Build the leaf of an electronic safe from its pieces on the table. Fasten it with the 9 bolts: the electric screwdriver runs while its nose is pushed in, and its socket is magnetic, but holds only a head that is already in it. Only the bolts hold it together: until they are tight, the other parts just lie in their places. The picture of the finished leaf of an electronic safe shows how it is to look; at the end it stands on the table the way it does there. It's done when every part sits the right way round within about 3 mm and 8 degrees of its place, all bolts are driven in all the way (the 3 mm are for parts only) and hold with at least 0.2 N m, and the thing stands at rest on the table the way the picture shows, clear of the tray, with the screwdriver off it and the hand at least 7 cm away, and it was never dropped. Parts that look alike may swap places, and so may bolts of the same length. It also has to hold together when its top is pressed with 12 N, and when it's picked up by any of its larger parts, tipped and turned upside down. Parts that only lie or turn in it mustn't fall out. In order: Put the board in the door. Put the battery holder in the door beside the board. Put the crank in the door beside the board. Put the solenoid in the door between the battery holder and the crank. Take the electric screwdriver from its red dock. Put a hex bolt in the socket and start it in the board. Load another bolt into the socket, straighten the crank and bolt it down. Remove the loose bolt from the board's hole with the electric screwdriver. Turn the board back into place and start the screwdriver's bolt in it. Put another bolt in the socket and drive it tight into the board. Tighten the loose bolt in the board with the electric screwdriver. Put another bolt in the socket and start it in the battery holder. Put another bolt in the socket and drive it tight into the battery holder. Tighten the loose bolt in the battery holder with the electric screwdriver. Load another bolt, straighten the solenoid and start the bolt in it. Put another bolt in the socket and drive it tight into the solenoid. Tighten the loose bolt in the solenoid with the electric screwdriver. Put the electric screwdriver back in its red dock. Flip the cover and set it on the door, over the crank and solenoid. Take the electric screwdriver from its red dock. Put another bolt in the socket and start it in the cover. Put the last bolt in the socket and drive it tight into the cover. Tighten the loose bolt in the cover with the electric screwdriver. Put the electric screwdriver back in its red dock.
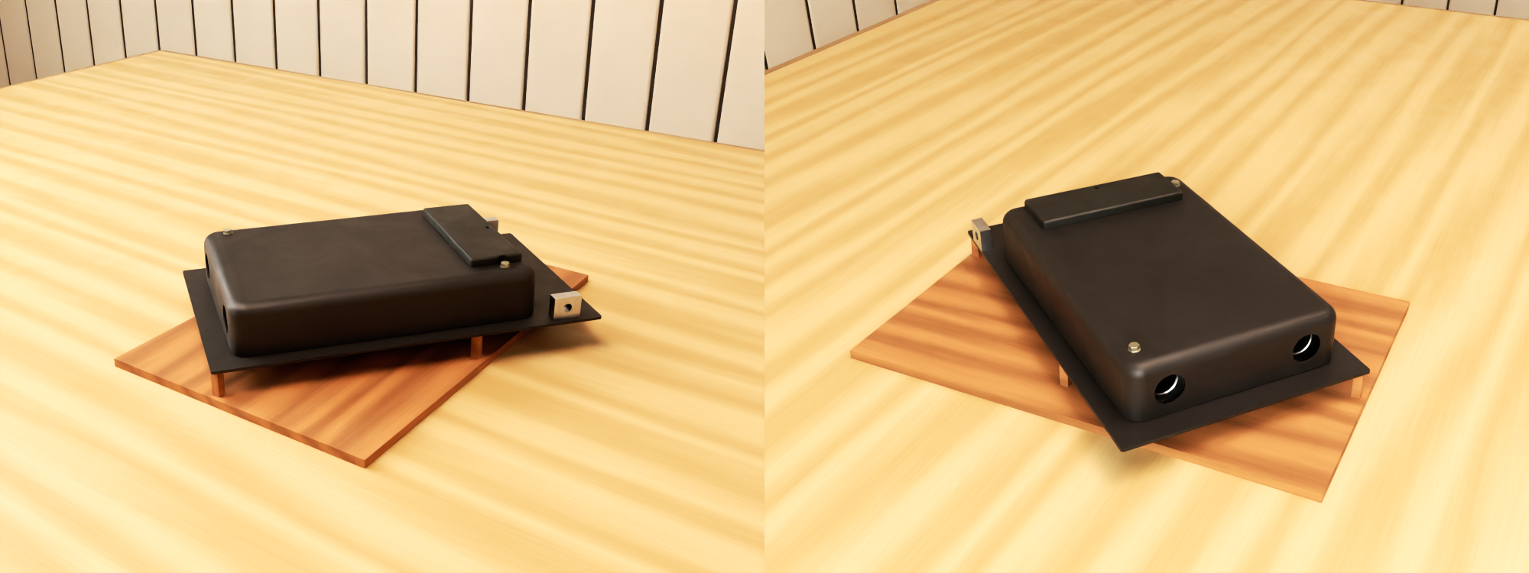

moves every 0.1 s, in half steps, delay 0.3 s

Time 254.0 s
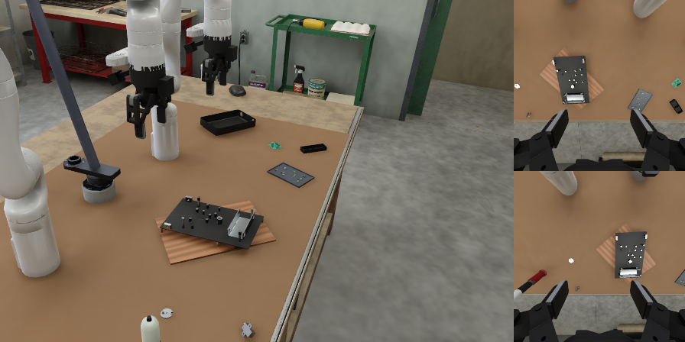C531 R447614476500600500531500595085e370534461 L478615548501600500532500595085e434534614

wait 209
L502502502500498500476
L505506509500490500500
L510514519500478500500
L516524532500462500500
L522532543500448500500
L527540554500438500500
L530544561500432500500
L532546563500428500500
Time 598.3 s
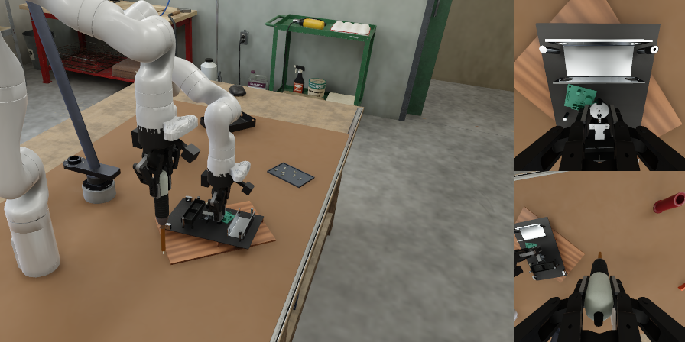C531 R457636448501600500456500410031e381534460 L484696508498600498473498404027e428571539

L500500500500500500506
hold
hold
hold
hold
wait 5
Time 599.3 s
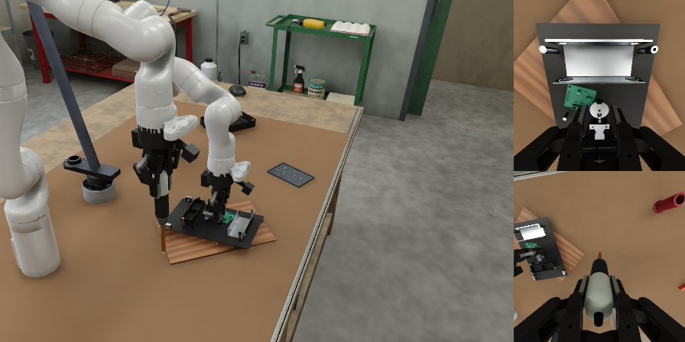C531 R457636448501600500456500410031e382534460 L484696508498600498473498404033e428571539

hold
hold
hold
hold
hold
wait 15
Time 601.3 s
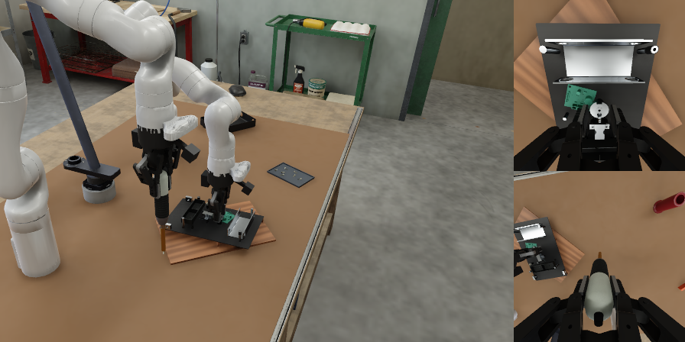C531 R457636448501600500456500410031e382534460 L484696508498600498473498404033e428571539

hold
hold
hold
hold
hold
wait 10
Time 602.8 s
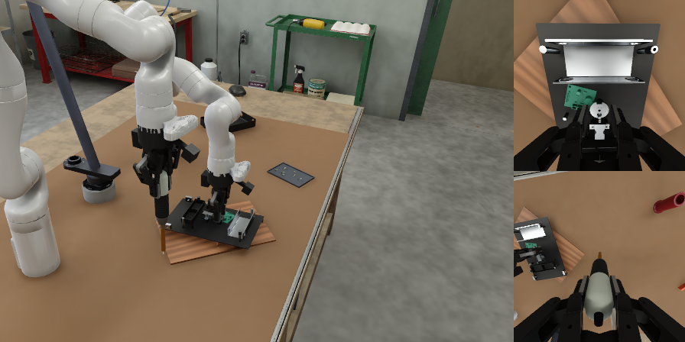C531 R457636448501600500456500410031e382534460 L484696508498600498473498404033e428571539

hold
hold
hold
hold
hold
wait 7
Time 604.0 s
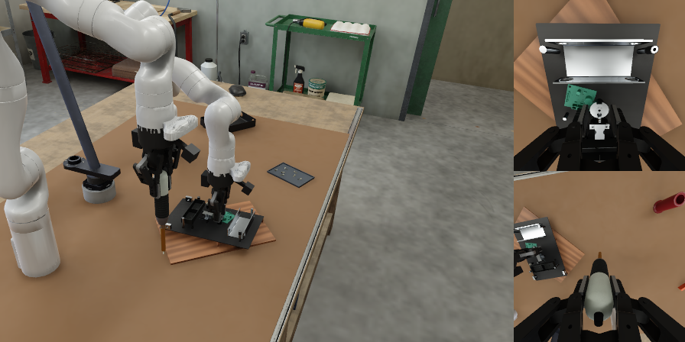C531 R457636448501600500456500410031e382534460 L484696508498600498473498404033e428571539

hold
hold
hold
hold
hold
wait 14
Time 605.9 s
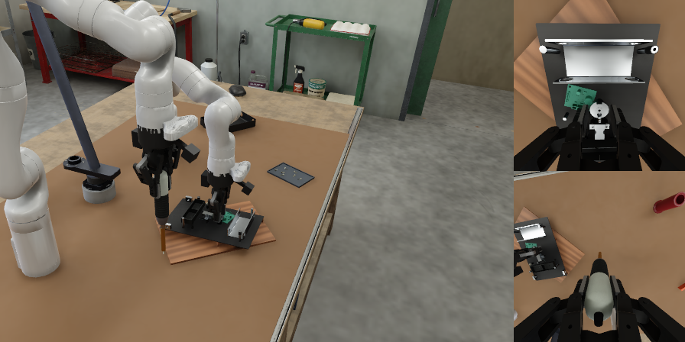C531 R457636448501600500456500410031e382534460 L484696508498600498473498404033e428571539

hold
hold
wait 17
R503500506 L500496500
R506500515 L500490500
R516502532 L500478500
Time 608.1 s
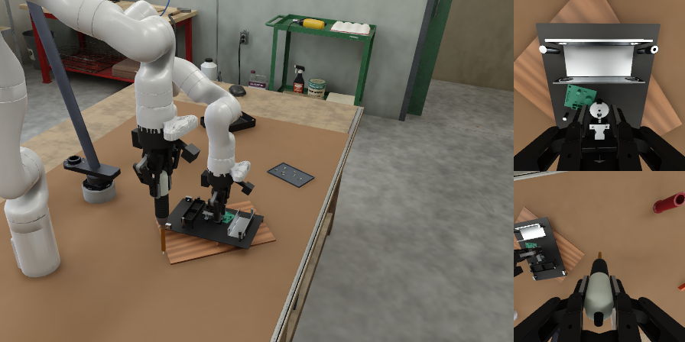C531 R457636448501600500456500410031e382534460 L484696508498600498473498404033e428571539

R524504548 L500466500
R531508567 L503450504500502500500
R534510575500500498500 L505438511500506500500
R538510582 L512432528500516500500
R540508580 L518436545502526500500
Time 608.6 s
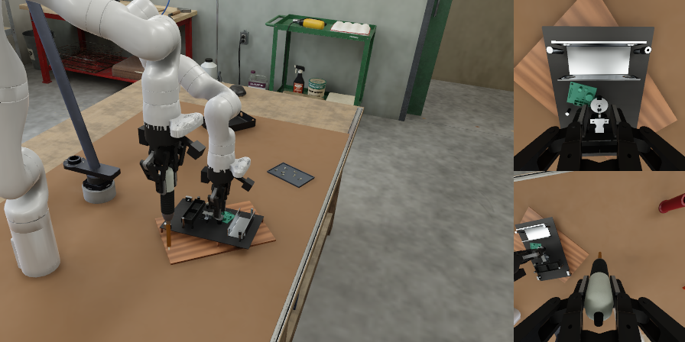C531 R460636454501600500456500410031e384534461 L484691508498600498473498404033e427568541

R540508582 L530444566502536500500e530448562
R538508582 L532452577502544500500e549440583
R538510582 L539458586500550500500e563438599
R538510580500500498500 L539460586500552500500e563444603
R538510580 L541460588500552498500e555454602
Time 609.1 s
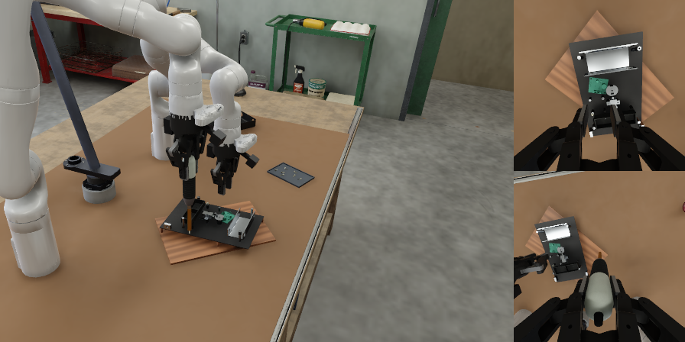C531 R469639475501600500456501410031e394536464 L488675518498600499456498410033e430557553

R538508580 L539458588502552498500e547462601
R535512573502500498500 L539458588502550500500e539468598
R531516567 L539458586500550500500e532476591
R524520550500500498500 L537462584500548500500e523480584
R516520534 L536464579500546500500e516486575
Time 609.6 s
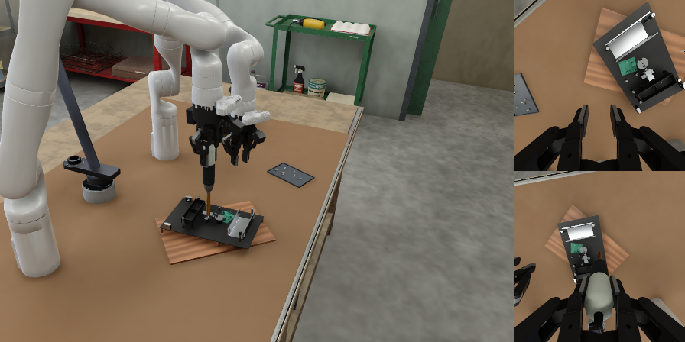C531 R479642496502600500456501410031e406540471 L498665540499600500420499440033e444543579

R508520517 L532468575502544500500e512490564
R503516506 L533466569500540498500e508492558
R500512500 L525474556500532500500
R500506498 L517482541500522500500
R500504498 L509492521502512500500
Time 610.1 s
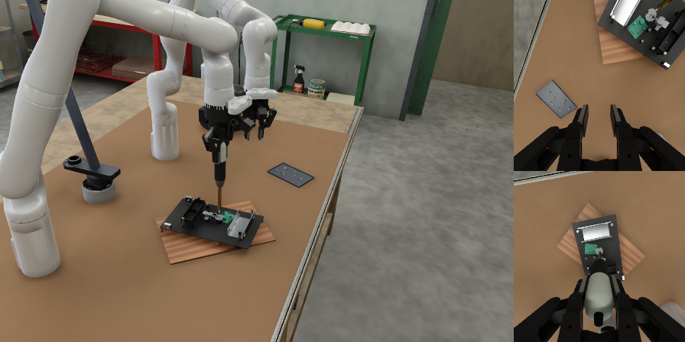C531 R484647508503600500456501410031e414544477 L508655562500600500402500480033e450538601

L505496509502504500500
hold
hold
hold
hold
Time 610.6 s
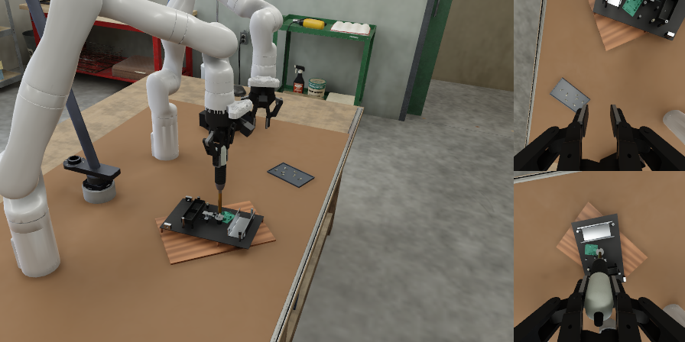C531 R484650508503600500456502410031e415544477 L512650571500600500400500498033e449537607

hold
hold
hold
hold
hold
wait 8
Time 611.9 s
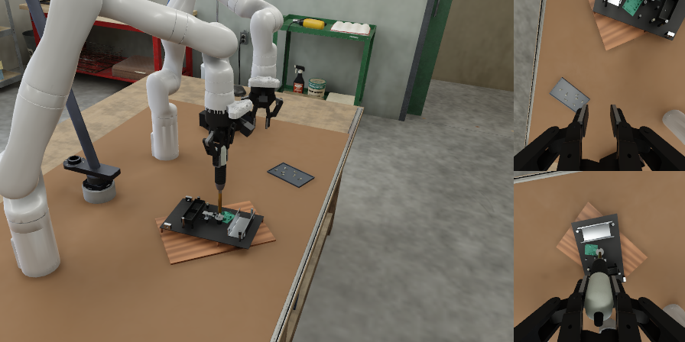C531 R484650508503600500456502410031e415544477 L512650571500600501400500498033e450538606

hold
hold
hold
hold
hold
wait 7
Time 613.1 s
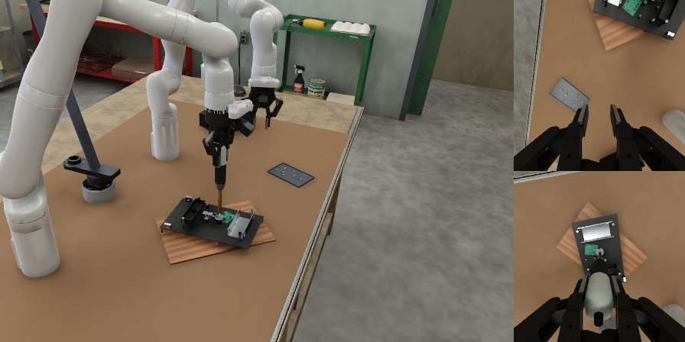C531 R484650508503600500456502410031e415544477 L512650571500600501400500498033e450538606

R498500502
R498502502
R500504502
hold
R500504500
R500502500
R500504500
R500504500
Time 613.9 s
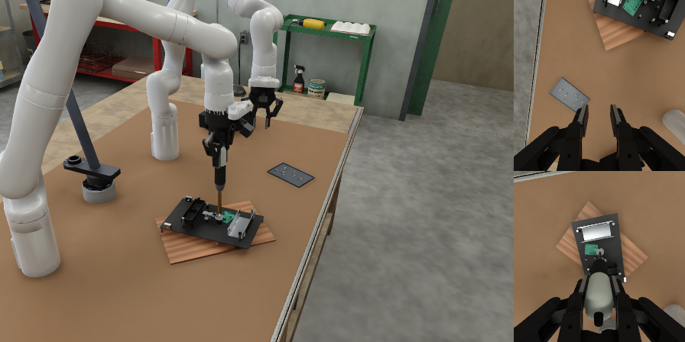C531 R484651508503600500456502410031e415544477 L512650571500600501400500498033e450538606

hold
R500498500
hold
hold
hold
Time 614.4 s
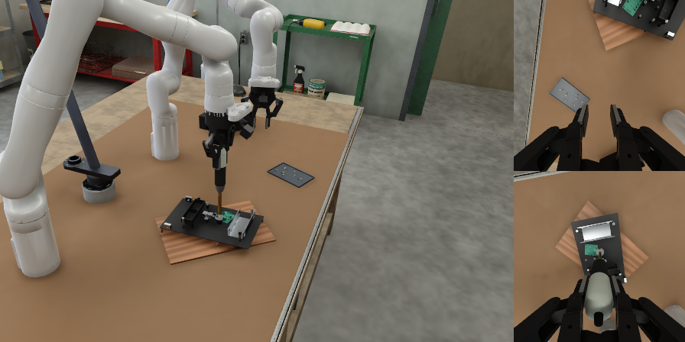C531 R484652508503600500456502410031e415544477 L512650571500600501400500498033e450538606

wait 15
R500496500
R500494500
hold
hold
R500500498
R500502498
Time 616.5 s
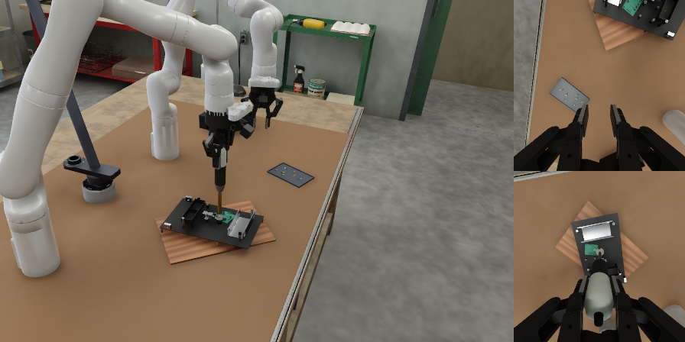C531 R484651508503600500456502410031e415544477 L512650571500600501400500498033e450538606

R500504500
R500504500
R500498500
hold
hold
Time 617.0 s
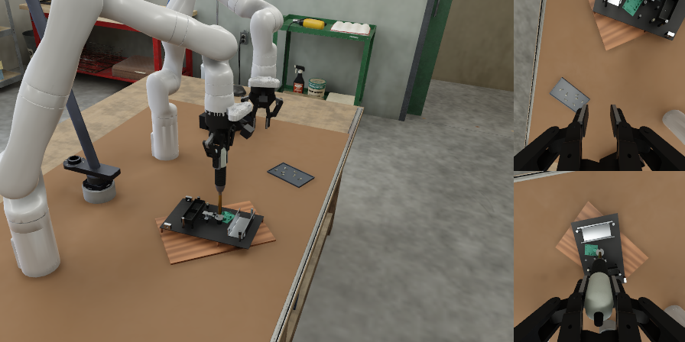C531 R484651508503600501456502410031e415544477 L512650571500600501400500498033e450538606

R500498500
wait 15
R498496500
R498494502
hold
hold
hold
R500500500
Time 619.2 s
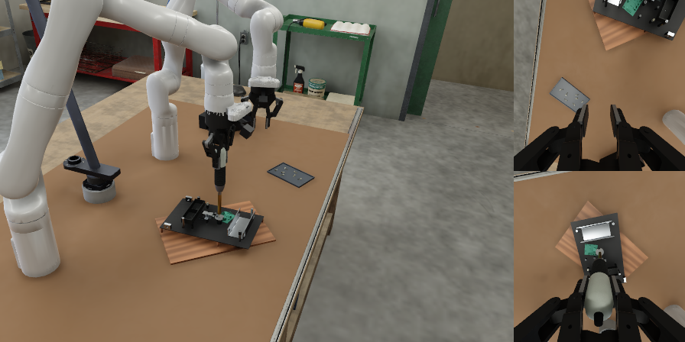C531 R484651508503600500456502410031e415544477 L512650571500600501400500498033e450538606

R500502500
R500504498
R500504498
R500498500
hold
hold
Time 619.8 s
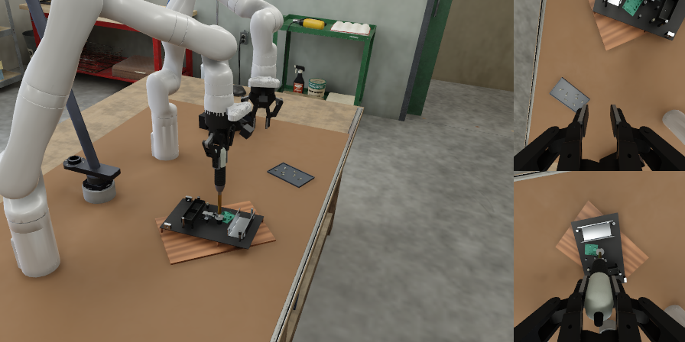C531 R484651508503600501456502410031e415544477 L512650571500600501400500498033e450538606

R500498500
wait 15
R500496500
R500494500
hold
hold
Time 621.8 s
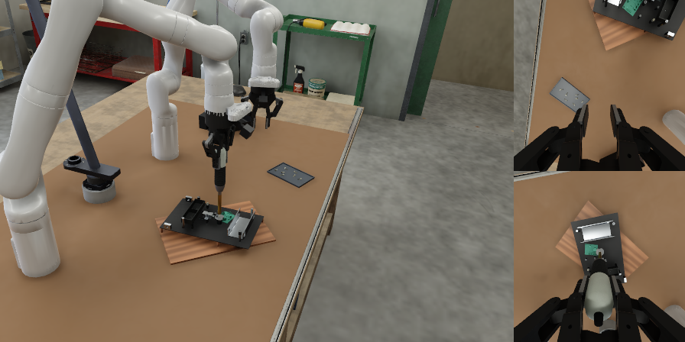C531 R484651508503600500456502410031e415544477 L512650571500600501400500498033e450538606

R500500498
R500502498
R500504498
hold
R500502500
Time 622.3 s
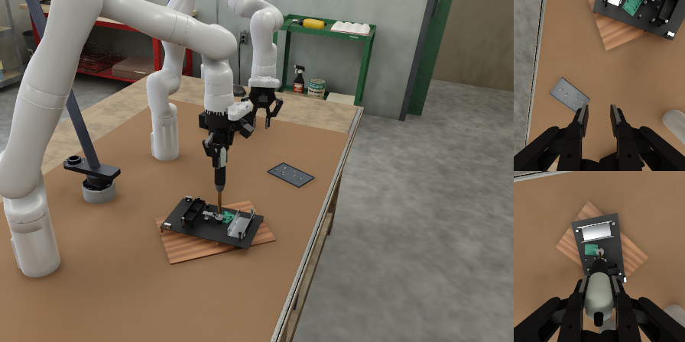C531 R484651508503600500456502410031e415544477 L512650571500600501400500498033e450538606

R500502500
R500504502
R500504500
R498504500
R500502500
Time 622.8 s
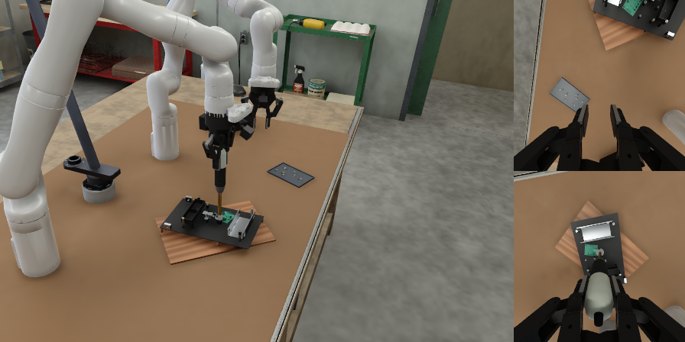C531 R484652508503600501456502410031e415544477 L512650571500600501400500498033e450538606

R500502500
hold
R500498500
hold
hold
hold
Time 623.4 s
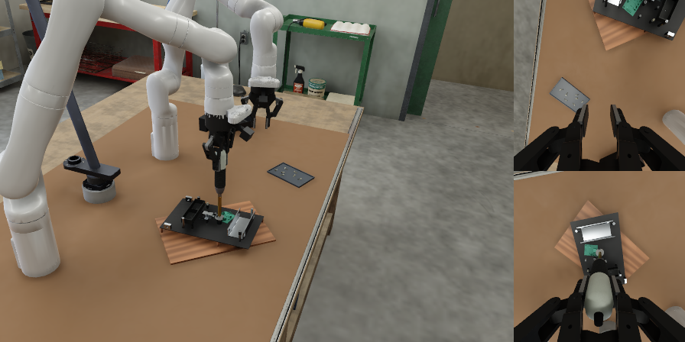C531 R484653508503600501456502410031e415544477 L512650571500600501400500498033e450538606

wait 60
R500500500
R500504500
R500508500
R500512500
R498514500
R498512500
hold
R500510500
